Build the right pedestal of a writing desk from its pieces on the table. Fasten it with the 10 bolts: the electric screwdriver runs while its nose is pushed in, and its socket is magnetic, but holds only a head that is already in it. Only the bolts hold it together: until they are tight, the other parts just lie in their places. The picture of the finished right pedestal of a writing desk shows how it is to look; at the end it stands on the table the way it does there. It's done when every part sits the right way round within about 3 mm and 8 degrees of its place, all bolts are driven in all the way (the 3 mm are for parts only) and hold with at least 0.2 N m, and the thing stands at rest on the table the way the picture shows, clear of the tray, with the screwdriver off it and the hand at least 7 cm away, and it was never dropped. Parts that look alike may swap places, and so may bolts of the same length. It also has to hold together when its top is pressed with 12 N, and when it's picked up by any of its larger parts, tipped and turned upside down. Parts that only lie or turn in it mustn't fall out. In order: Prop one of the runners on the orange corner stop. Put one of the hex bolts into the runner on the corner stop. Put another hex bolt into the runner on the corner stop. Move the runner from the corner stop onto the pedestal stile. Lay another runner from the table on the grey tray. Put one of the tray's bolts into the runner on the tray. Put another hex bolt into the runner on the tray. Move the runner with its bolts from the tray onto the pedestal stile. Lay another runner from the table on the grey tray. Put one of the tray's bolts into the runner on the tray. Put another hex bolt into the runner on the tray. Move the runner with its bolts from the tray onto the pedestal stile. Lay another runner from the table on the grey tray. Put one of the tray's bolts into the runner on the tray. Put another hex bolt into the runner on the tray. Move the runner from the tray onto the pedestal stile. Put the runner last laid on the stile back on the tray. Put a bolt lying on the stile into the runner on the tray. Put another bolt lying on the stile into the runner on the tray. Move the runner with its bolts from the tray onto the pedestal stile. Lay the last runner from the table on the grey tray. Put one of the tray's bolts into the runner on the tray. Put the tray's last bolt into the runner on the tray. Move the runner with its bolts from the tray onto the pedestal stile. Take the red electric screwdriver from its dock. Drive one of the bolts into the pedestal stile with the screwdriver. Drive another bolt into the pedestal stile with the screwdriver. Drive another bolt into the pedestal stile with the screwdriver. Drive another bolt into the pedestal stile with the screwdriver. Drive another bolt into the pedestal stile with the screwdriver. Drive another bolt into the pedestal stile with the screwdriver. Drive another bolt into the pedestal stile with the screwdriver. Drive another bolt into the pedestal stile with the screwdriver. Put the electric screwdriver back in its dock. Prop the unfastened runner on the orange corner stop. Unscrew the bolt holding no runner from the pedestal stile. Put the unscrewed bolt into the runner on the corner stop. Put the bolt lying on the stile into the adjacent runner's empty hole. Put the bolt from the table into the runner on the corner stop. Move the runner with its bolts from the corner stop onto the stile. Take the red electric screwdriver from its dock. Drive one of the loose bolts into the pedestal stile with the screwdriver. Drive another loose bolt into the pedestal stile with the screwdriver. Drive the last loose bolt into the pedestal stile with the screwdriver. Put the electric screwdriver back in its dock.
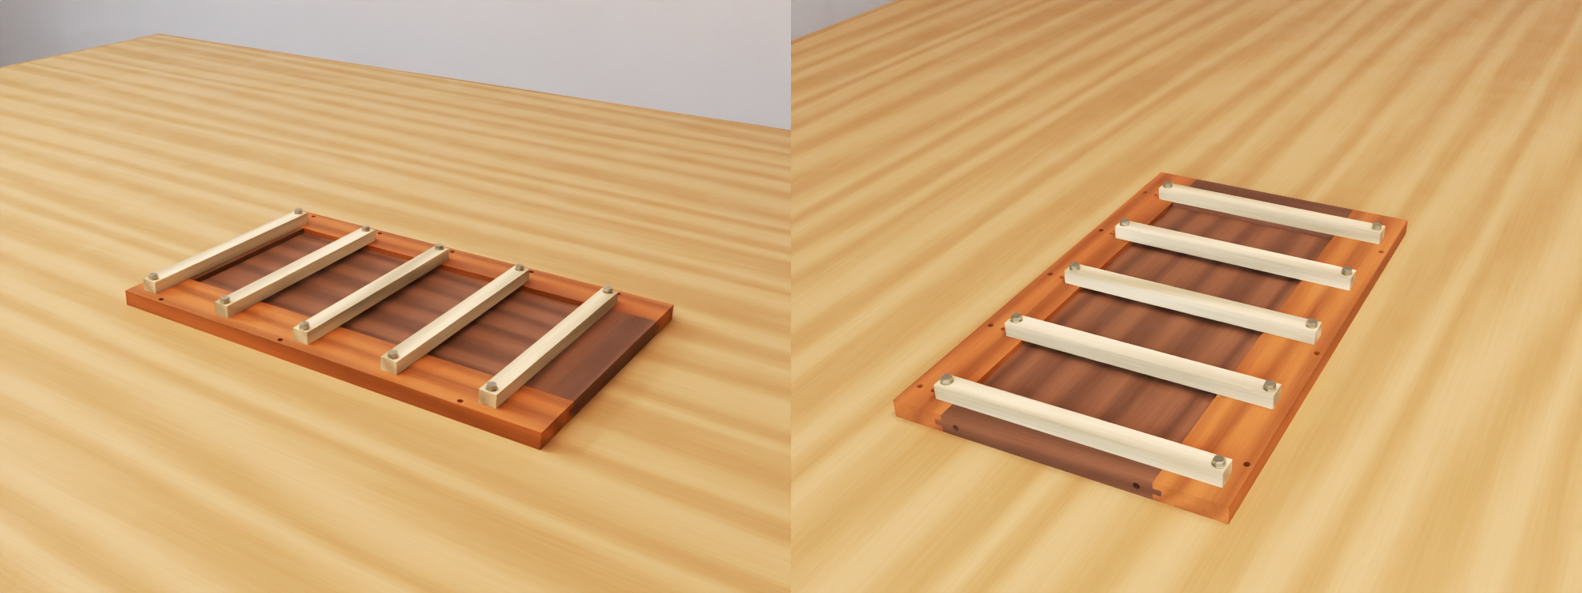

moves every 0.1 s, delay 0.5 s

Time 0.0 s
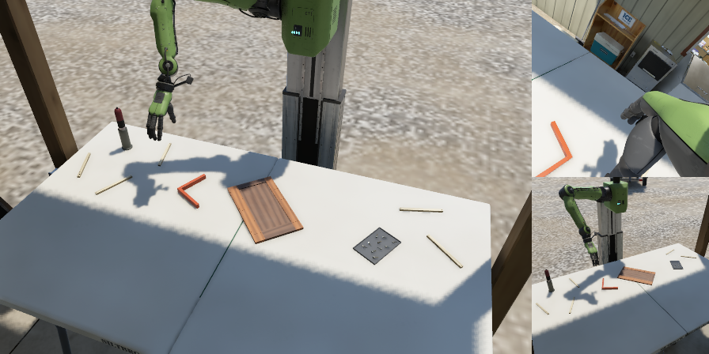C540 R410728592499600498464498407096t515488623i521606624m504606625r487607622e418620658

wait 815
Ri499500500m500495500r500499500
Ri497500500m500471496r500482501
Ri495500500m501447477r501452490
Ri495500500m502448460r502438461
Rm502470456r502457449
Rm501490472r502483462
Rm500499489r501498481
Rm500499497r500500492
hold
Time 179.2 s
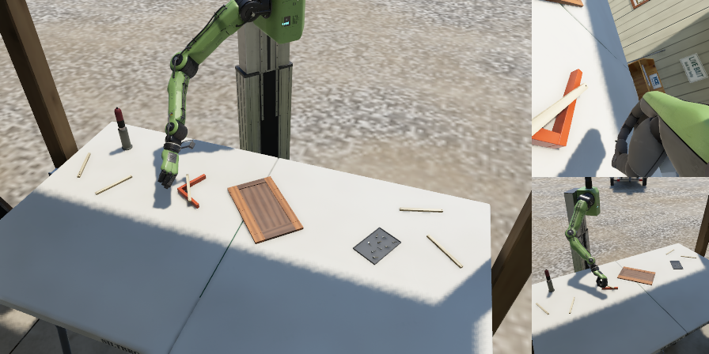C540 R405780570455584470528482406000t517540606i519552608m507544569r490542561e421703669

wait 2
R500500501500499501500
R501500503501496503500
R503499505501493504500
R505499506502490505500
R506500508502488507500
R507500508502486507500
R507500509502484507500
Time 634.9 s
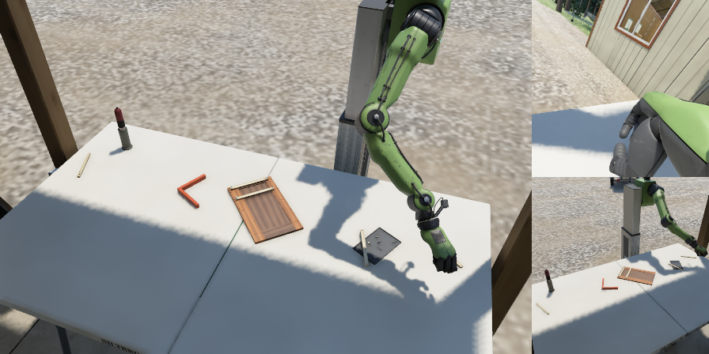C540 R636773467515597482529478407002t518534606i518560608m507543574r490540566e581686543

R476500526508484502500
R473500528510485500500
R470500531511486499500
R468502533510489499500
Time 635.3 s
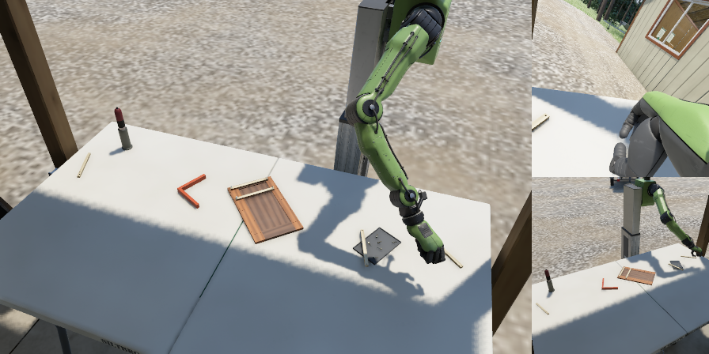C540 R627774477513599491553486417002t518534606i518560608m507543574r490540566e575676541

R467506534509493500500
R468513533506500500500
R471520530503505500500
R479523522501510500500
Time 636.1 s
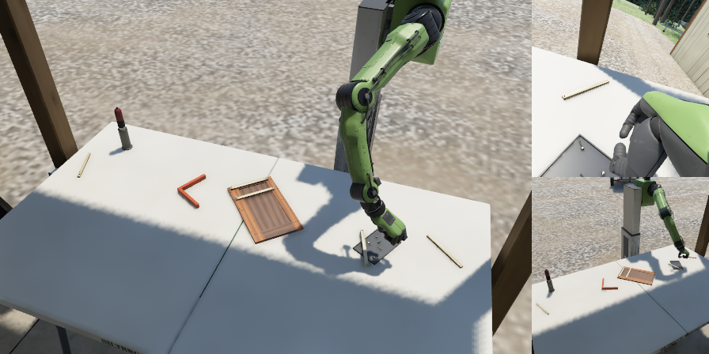C540 R602779504512598518576503435002t518534606i518560608m507543574r490540566e566670546

hold
hold
R500500500
hold
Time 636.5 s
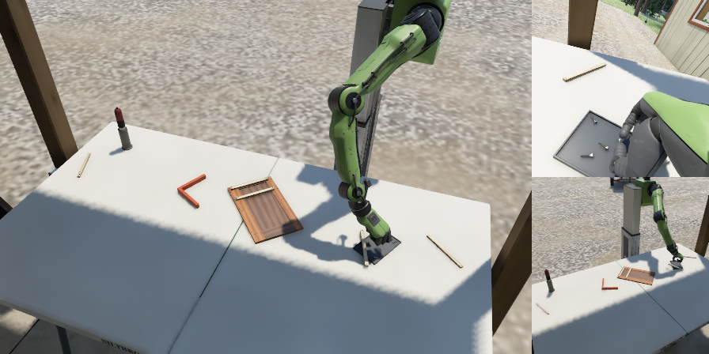C540 R598788508514598515564502424002t518534606i518560608m507543574r490540566e565679554

hold
hold
hold
hold
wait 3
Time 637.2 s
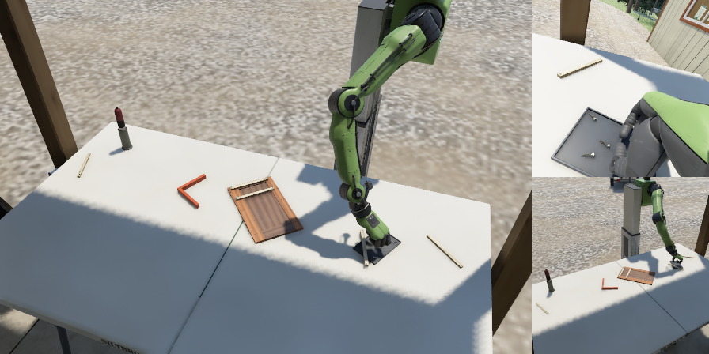C540 R598790508514598514562502422002t518534606i518560608m507543574r490540566e565680555

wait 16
R501501501
R504505503499500499500
R507508505498501499500
R508511506498501500500
R507511506498501500500
R504509504498501500500
R501507501
hold
R500501500500500500500
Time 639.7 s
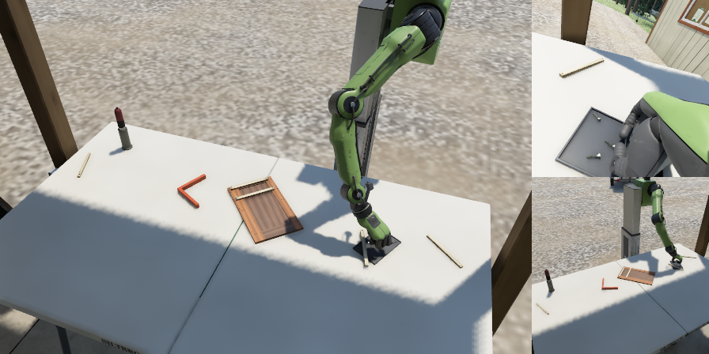C540 R600793510514598511561500421002t518534606i518560608m507543574r490540566e566683558

R500500500500500500500
hold
hold
hold
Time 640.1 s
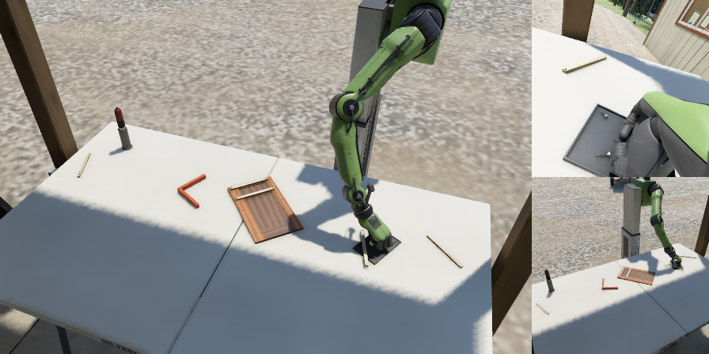C540 R601796511515599509560498420002t518534606i518560608m507543574r490540566e567687560

hold
R500500500
hold
R500501500
hold
R501501500500500500500
R501501500
R500502500
R500502500500500500500
R500500500
hold
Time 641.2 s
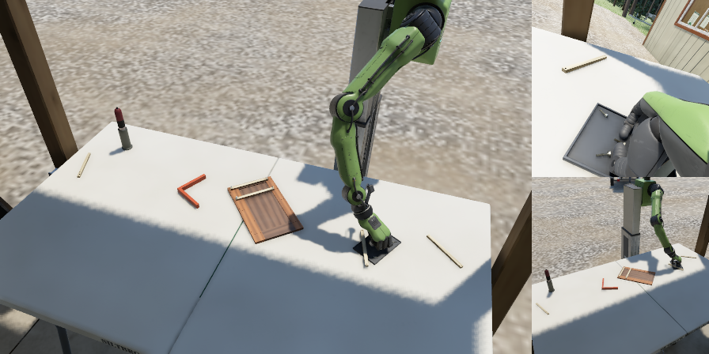C540 R601796511515599509560498420002t518534606i518560608m507543574r490540566e567687560

hold
hold
hold
hold
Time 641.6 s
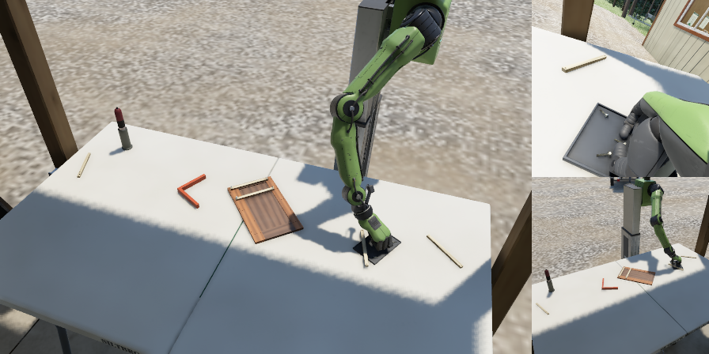C540 R601797510515599508560497420002t518535606i518559608m507543574r490540566e567688560

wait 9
Ri500501500
hold
Rt500504500i501495500
R501500500i500495500
Ri500495500
Rt500502500i500495500
hold
Rt500502500
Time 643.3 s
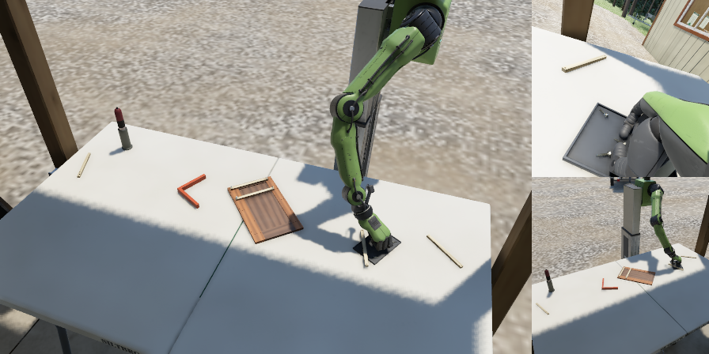C540 R601796510515599508560497420002t518535606i518560608m507543574r490540566e567688560

Rt500499500
Rt500501499i500498499m500500498r500500498
Rm500500497r500500497
Rt500502499i500498499m500500497
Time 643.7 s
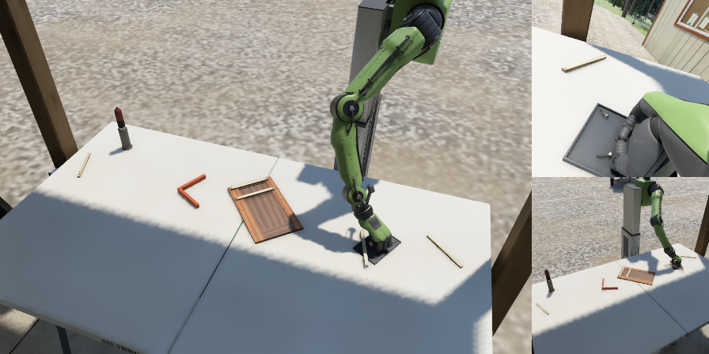C540 R601796510515599508560497420000t518539606i519553608m507543574r490540566e567688560

Rm500500497r500500497
R500495500501499500500
R501489500502499500500m500501498r500501498
R501487499503499501500t500502499
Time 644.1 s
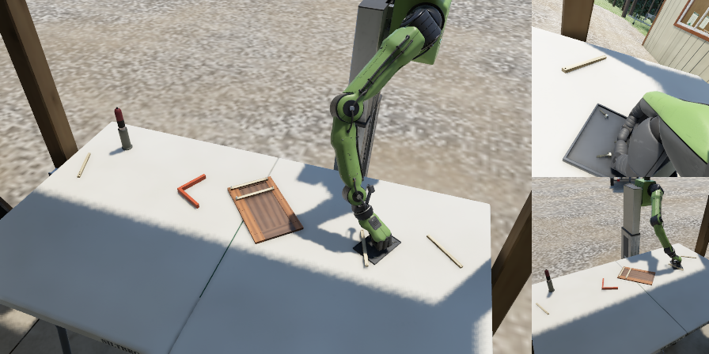C540 R601796510515599508560497420000t518538606i519552608m507543573r490540565e567688560

R500488500503499501500
R500492500502499500500r500500499
hold
hold
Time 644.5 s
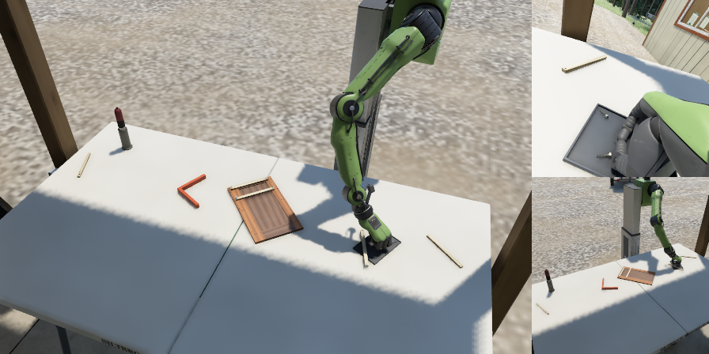C540 R602795510515598509561498421000t518539606i519551608m507543569r490541562e566685559

hold
hold
hold
hold
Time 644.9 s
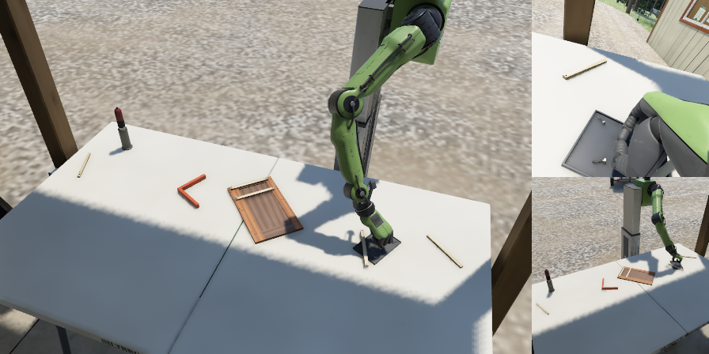C540 R602791510514598513562502421000t517539606i519551608m507544568r490541561e565681556

hold
hold
hold
hold
hold
hold
Rt501502499
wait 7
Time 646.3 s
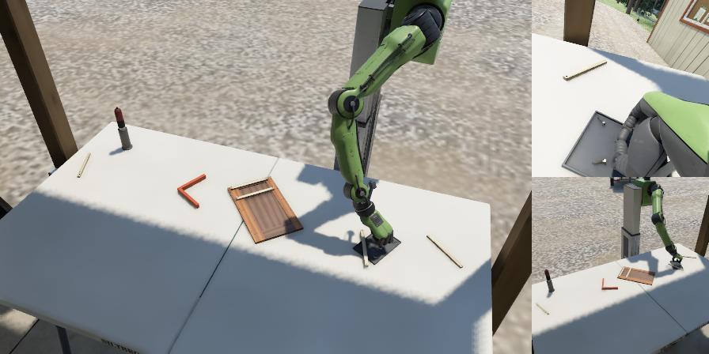C540 R602791510514598513562501421000t518539606i519551608m507544568r490541560e565681556

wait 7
Ri501498498
hold
hold
hold
hold
hold
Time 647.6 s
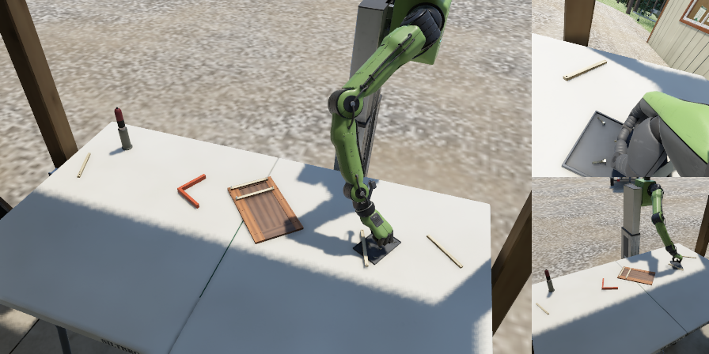C540 R602791510514598513562501421000t518539606i519551608m507544568r490541560e565681556

hold
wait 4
Ri500498499
hold
hold
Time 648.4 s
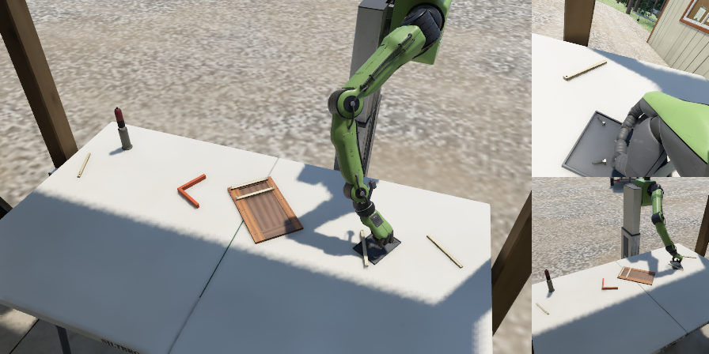C540 R602791510514598513562501421000t518539606i520552608m507544568r490541560e565681556

hold
hold
hold
hold
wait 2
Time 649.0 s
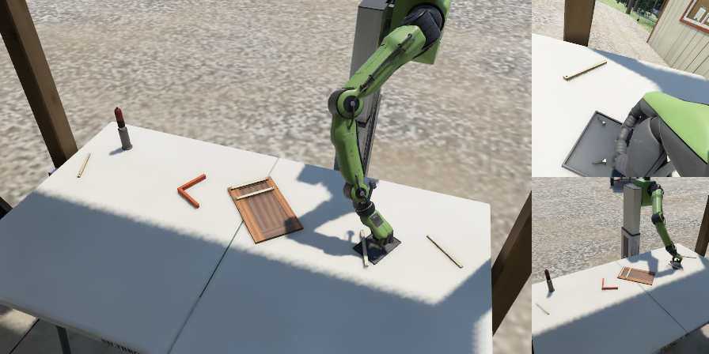C540 R602791510514598513562501421000t518539606i520552608m507544568r490541560e565681556

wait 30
R500499501499498500500
R500498502498494501500
R500497503497490501500
R501496504496487500500
R501496504495485500500
R501495504494484501500
R501495505493483500500
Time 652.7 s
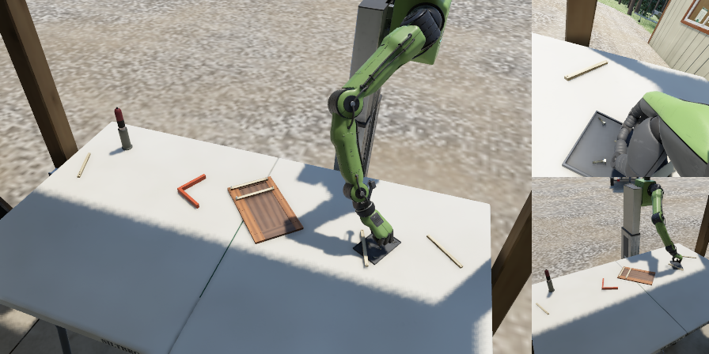C540 R602791511513598512565501424000t518539606i520552608m507544568r490541560e565681556

R501494505493483500500
R501494505493483500500
R501494505493483499500
R500494505493484499500
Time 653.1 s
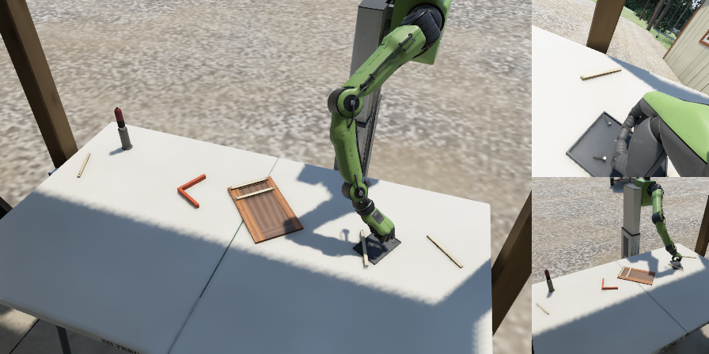C540 R602789512510599507580496440000t518539606i520552608m507544568r490541560e565679555

R500494505493484499500
R500494506492484498500
R500494506492484498500
R500494506491484498500
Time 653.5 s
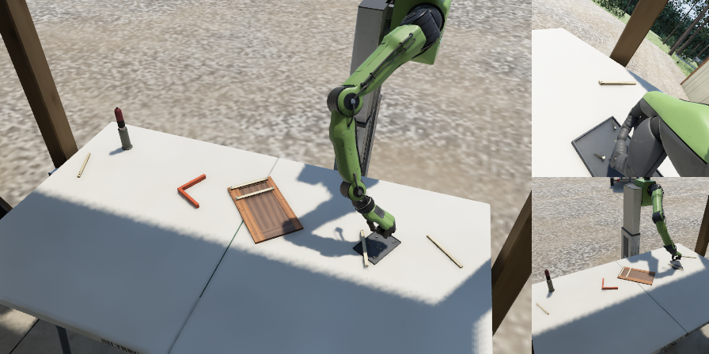C540 R603787514510599498592490463000t518539606i520552608m507544568r490541560e564678555

R500494505491484498500
R500494505491485497500
R501494506491485497500
R501494506491485497500
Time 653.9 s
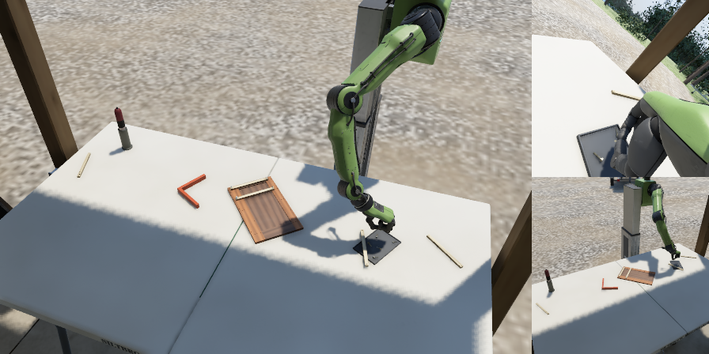C540 R603784516514598489598485488000t518539606i520552608m507544568r490541560e563676554

R500493506490485496500
R499493506490486496500
R499494507490486496500
R500493506489486496500
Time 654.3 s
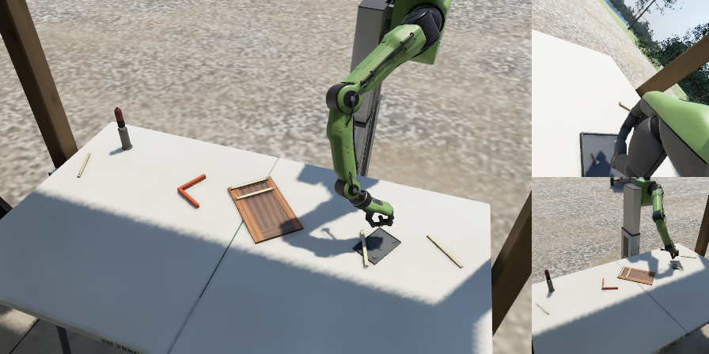C540 R603781518522595479597481514000t518539606i520552608m507544568r490541560e563675554

R500493506489486495500
R500493506489487495500
R500493506488488495500
R500493507488488495500
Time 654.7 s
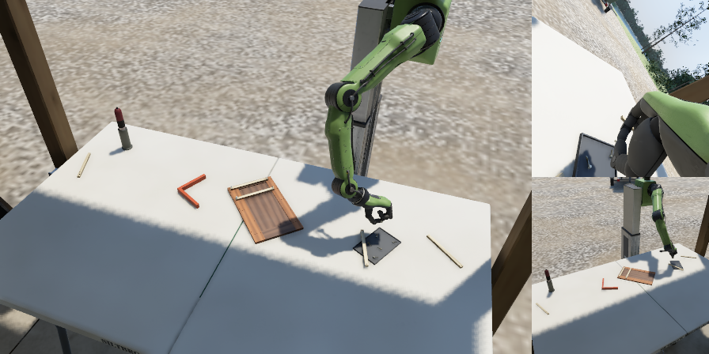C540 R603778521532590471590480538000t518539606i520552608m507544568r490541560e562674554

R499493507487488494500
R499493507487488494500
R499493506487489494500
R499493506488490494500
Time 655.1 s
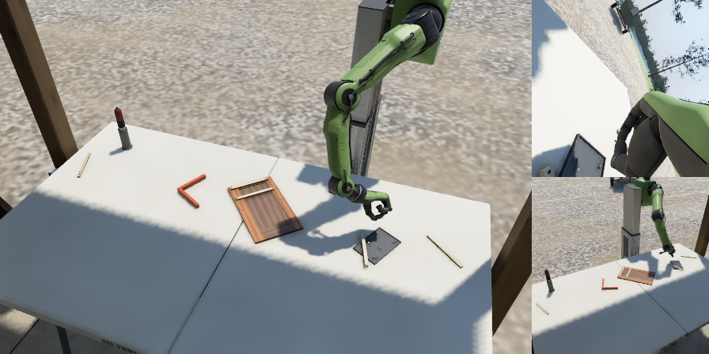C540 R604776523544583464581481556000t518539606i520552608m507544568r490541560e561674555

R499494506489491495500
R500495505491493496500
R500496503494495497500
R499498502497498498500
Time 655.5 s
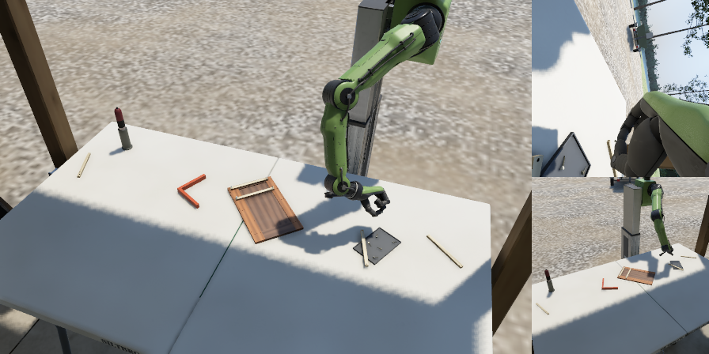C540 R604772526559569458566488574000t518539606i520552608m507544568r490541560e560674557

R500499501
hold
hold
R500500500499500500500
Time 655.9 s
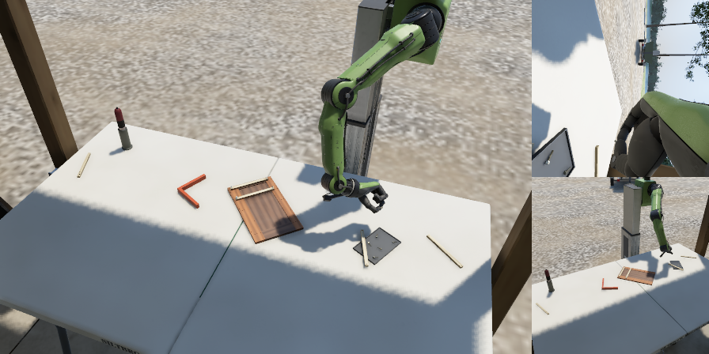C540 R604769528568559456557495582000t518539606i520551608m507544568r490541560e559674558

R500501500
R500505500
R500513500e500513499
R500521500e500521499
R500527500e500526499
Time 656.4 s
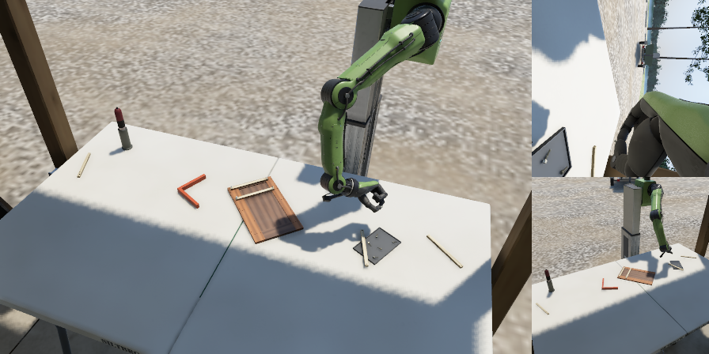C540 R604769528569558456557495582000t518539606i520551608m507544568r490541560e559674558

R500529500e500529499
R500528500e500529498
R500526500e500527497
R500521500e500522496
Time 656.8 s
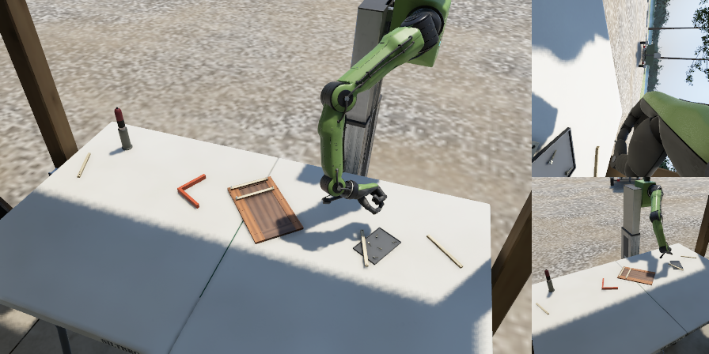C540 R604774528568557455557496582000t518539606i520551608m507544568r490541560e559679558

R500513500e500514496
hold
hold
hold
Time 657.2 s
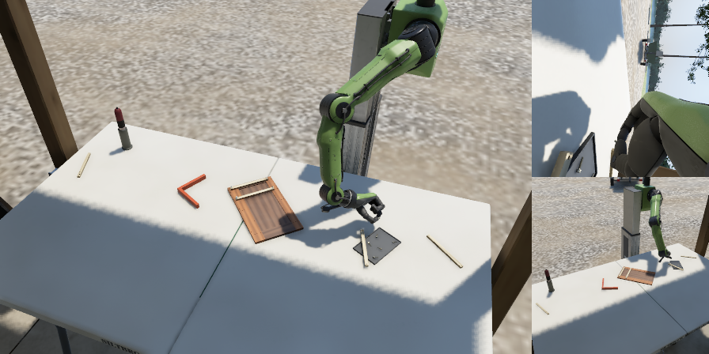C540 R604785528567557453559497581000t518539606i520551608m507544568r490541560e559690559

hold
R500500500
hold
hold
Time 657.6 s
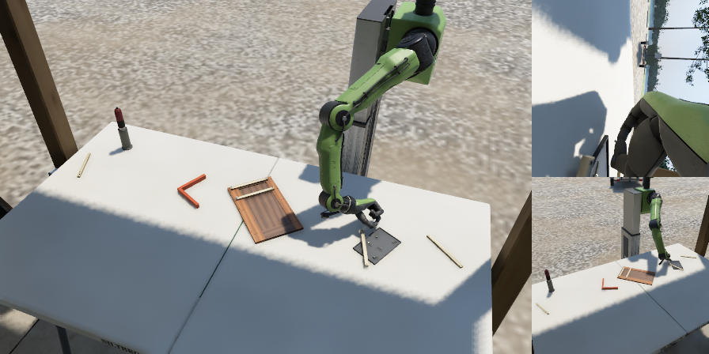C540 R604789528569557455557496582000t518539606i520551608m507544568r490541560e559694558

hold
R499497500500498500500
R497492499500496500500
R491490497497493501500
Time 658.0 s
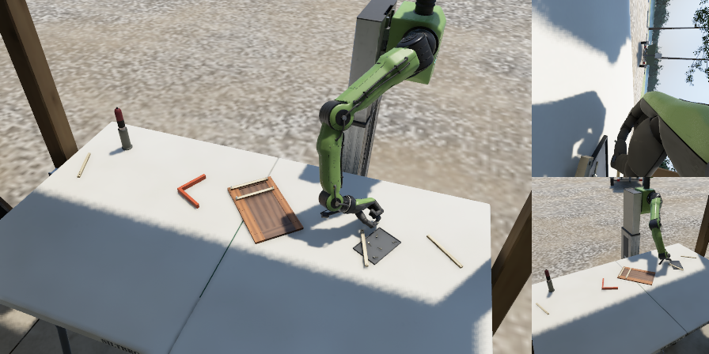C540 R604789528569557455557496582000t518539606i520551608m507544568r490541560e559694558

R482492493493492503500
R476496491490493505500
R474501491489495507500
R479507494491499506500
R489510497494503504500
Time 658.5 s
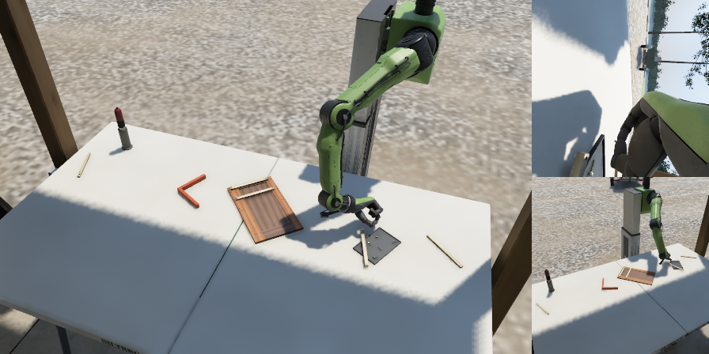C540 R602786528571557458552498585000t518539606i520551608m507544568r490541560e560691556

R496509499497503502500
R499504500499502501500
hold
hold
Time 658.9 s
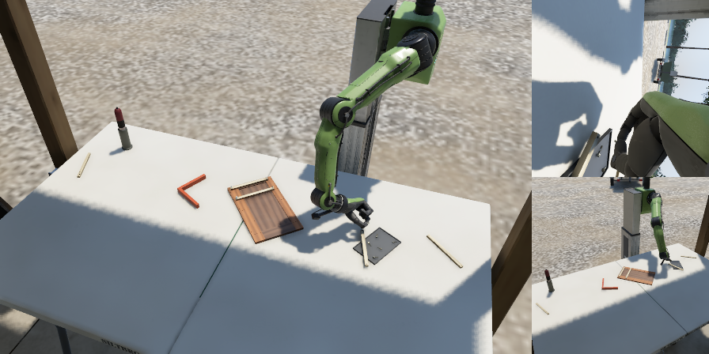C540 R592786524569557455545515588000t518539606i520551608m507544568r490541560e559688555

R500500500
hold
hold
hold
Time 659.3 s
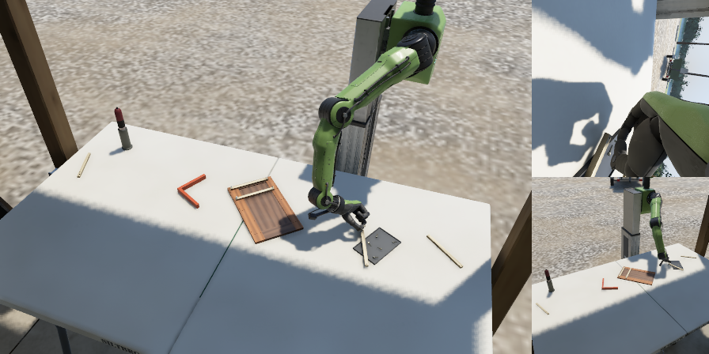C540 R590789523566557451548518586000t518539606i520551608m507544568r490541560e559690557

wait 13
R501502500502502500500
R501503501503504500500
R500504501502504500500
R500503501
R501502501500501500500
R501502500500501500500
hold
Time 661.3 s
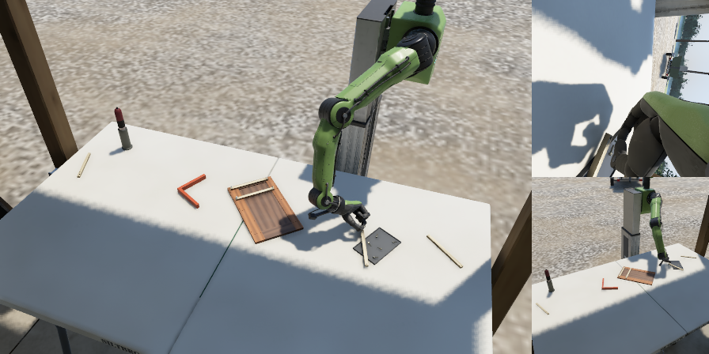C540 R591789523565558451551516585000t518539606i520551608m507544568r490541560e559690557

hold
R501500500
R501501499
R501501499500501500500
